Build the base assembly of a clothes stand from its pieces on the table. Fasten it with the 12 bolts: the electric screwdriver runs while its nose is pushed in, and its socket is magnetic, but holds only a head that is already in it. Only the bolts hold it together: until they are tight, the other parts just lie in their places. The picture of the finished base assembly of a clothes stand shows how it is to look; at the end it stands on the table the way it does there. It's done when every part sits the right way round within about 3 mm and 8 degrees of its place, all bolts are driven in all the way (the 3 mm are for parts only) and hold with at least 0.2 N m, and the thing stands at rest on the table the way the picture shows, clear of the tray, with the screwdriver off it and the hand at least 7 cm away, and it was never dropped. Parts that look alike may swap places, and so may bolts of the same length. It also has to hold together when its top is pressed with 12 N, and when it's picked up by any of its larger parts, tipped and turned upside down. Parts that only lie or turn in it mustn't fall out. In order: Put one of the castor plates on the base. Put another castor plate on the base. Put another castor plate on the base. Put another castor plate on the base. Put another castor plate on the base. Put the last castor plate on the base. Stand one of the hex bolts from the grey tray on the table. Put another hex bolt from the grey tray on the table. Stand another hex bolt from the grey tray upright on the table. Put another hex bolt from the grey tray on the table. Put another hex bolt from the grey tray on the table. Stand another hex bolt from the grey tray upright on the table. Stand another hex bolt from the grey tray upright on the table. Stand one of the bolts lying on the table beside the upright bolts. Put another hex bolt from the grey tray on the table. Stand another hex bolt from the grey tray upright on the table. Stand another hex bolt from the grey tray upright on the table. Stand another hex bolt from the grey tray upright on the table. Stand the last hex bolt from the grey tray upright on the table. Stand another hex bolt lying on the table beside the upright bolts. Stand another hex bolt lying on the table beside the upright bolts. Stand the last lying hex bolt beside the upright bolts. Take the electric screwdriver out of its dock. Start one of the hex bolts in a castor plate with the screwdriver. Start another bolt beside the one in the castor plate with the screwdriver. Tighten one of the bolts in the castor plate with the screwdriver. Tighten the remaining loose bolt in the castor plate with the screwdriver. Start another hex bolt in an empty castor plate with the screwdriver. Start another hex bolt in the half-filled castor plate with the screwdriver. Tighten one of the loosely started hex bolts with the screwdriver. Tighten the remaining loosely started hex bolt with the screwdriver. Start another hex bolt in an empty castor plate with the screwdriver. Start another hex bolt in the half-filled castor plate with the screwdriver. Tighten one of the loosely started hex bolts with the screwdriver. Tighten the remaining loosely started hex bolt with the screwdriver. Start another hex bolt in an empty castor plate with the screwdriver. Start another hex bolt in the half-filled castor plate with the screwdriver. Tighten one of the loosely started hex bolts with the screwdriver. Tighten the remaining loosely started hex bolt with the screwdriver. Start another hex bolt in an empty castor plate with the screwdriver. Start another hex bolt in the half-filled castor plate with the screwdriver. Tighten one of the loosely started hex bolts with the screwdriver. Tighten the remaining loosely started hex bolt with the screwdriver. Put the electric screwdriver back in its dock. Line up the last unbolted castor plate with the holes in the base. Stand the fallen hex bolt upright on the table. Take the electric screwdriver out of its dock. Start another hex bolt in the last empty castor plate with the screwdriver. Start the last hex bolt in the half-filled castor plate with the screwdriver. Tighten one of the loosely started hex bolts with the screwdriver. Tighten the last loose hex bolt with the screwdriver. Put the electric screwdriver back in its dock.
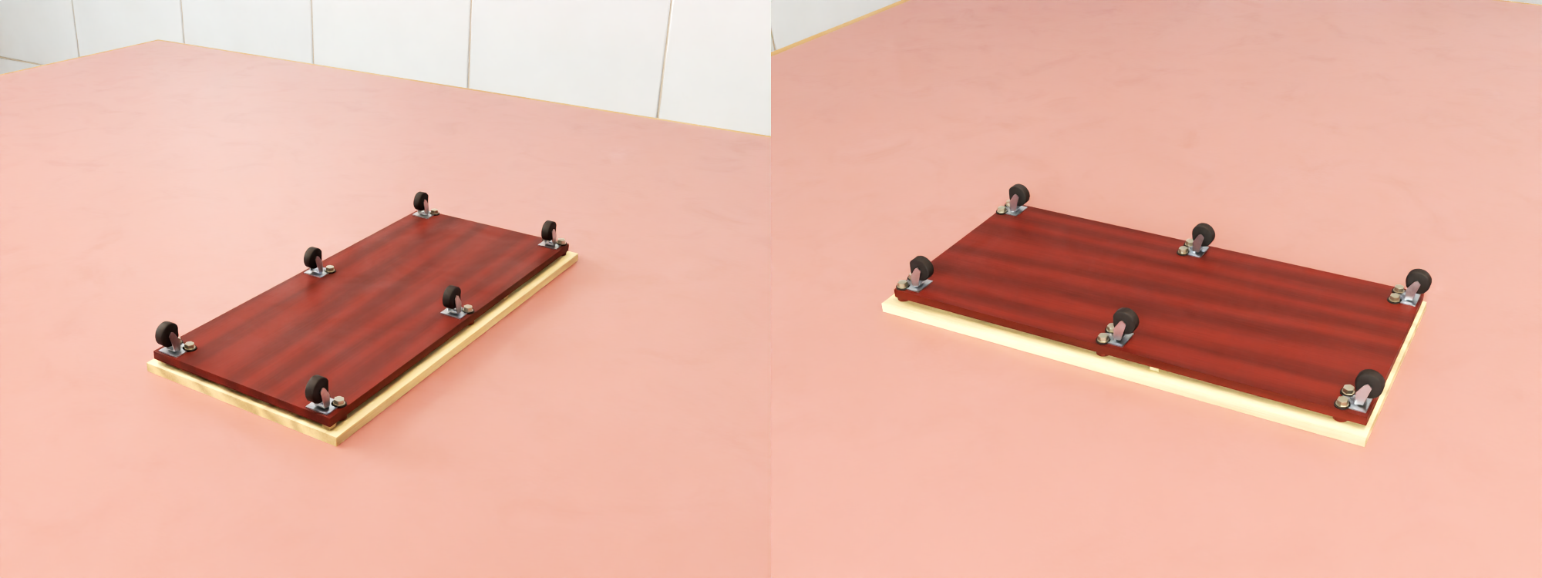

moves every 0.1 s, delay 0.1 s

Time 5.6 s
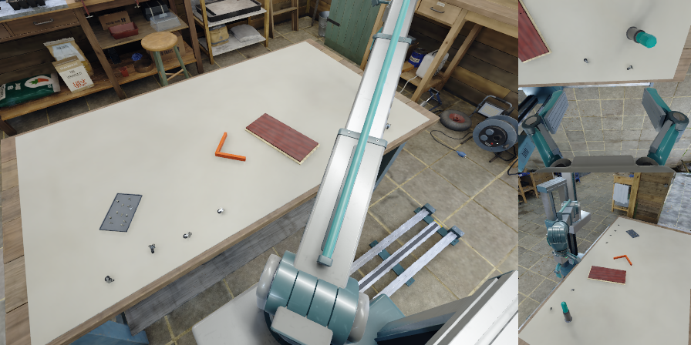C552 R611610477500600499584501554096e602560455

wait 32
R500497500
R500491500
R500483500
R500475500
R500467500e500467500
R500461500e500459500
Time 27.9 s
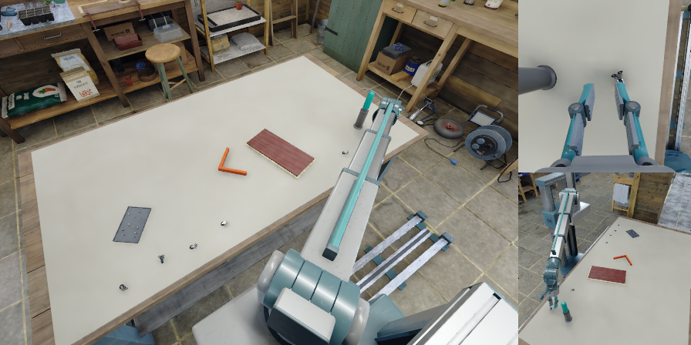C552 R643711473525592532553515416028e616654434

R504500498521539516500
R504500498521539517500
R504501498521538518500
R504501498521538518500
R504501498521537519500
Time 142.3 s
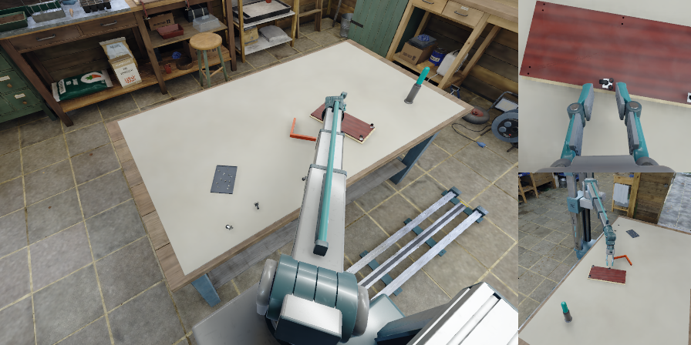C554 R593715487532582548587495451030e569663436

R476499456482477476503
R475500454480474473503
R474501455479472471503
R475501456478471470494
R475501457477471470500
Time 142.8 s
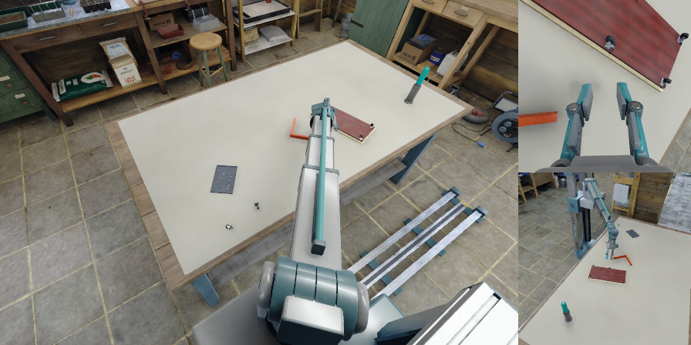C553 R590708476543580541590459485034e560657428

R476501458477471469500
R475501460478471469500
R476502460478471470500
R476501461478471470500
R476501461477471470500
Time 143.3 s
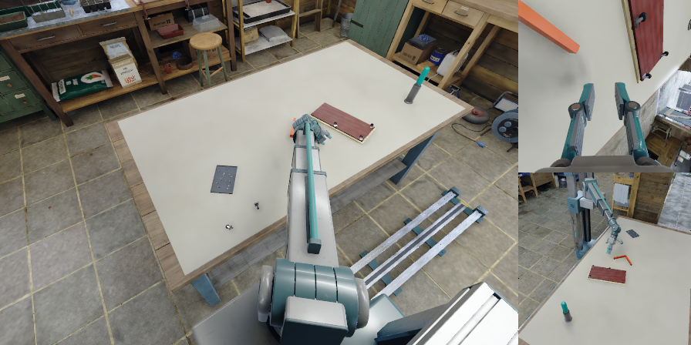C554 R575714454559570539562429534028e538667408

R477500461477471470500
R476500462478471470500
R477500461478471470500
R476501461478471470500
R475501460478471469500
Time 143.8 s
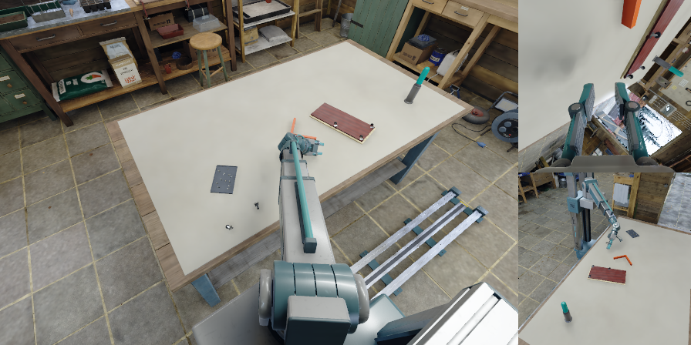C554 R565714439569557545510431571028e525673390

R474502459478471470500
R474503458478471470500
R474503457479472471500
R475504458480474473500
R476505461482477476500
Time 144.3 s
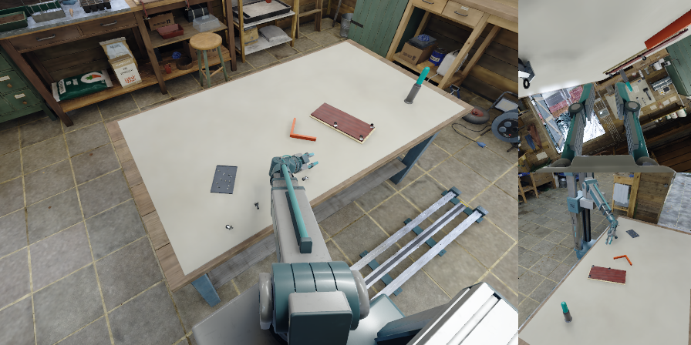C553 R561709428569543558455462581028e523673372

R478506465484480479500
R480508470487483483500
R484510475490487487500
R489514483493491491500
R494516491
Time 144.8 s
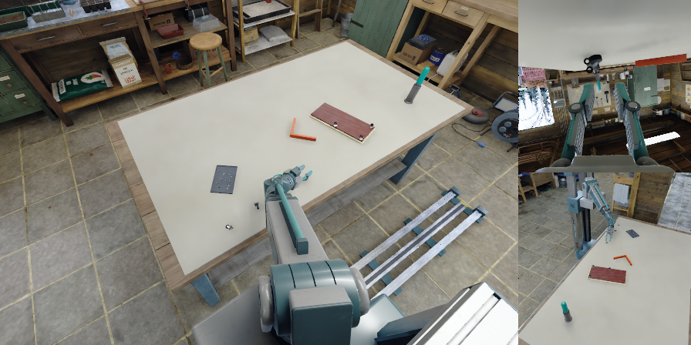C553 R553711414563537568428495569028e519676355

hold
R499507499
hold
hold
hold
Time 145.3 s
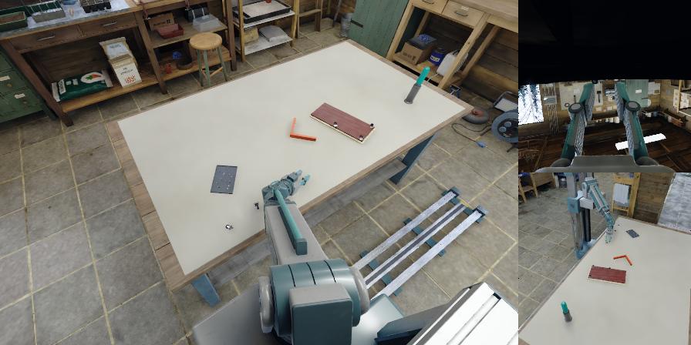C554 R545721407562537569426500567028e512686347

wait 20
R500501500500500500492
R500503499500501500500
R500505499500502500500
R500506498
R500506498500502500500
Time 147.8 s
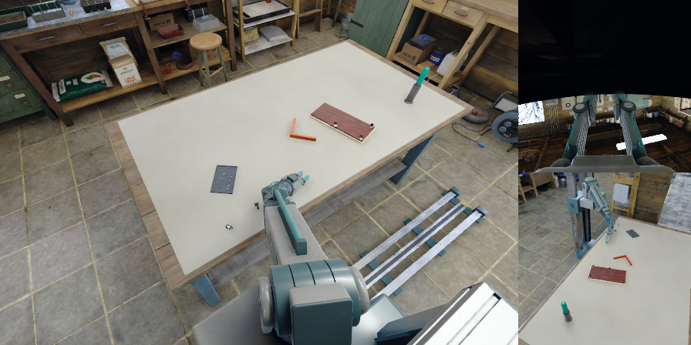C554 R545722407563537568426500568020e512686348

R500506498500502500500
R500506499500502500500
hold
R500503500
R500502500
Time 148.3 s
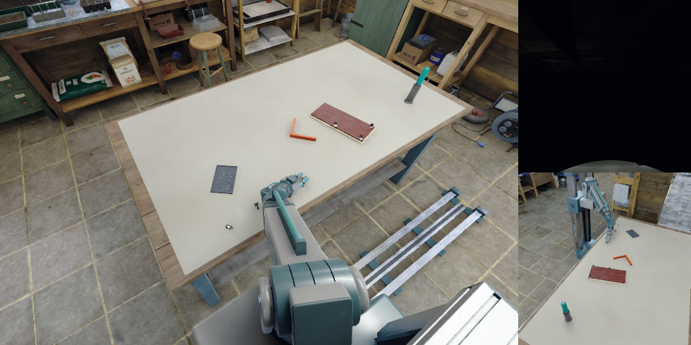C554 R545724406564537567428500569020e511688348

R500502500
R500502500
R500502499
R501502499
R501502500
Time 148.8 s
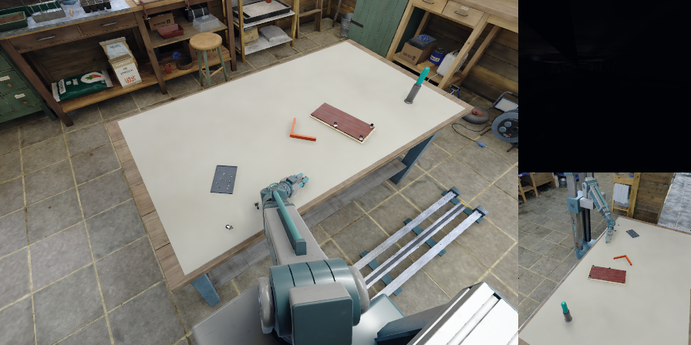C554 R545725406565537567428500569020e511689348

R500502500
hold
R500500500
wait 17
R500500501
hold
hold
hold
hold
hold
hold
hold
hold
hold
hold
R500500500500500500489
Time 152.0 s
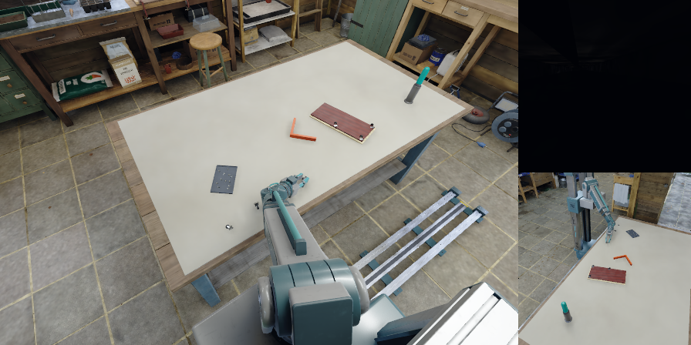C554 R545725406565537567428500569020e511689348

hold
hold
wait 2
R500500500500500500495
R500499500
R500497500
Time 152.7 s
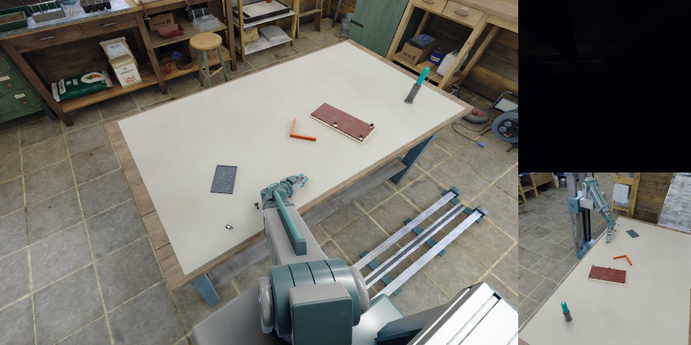C554 R545725406565537567428500569014e511689348

R500494500
R500490500
R500487500
R500484500
R500485501
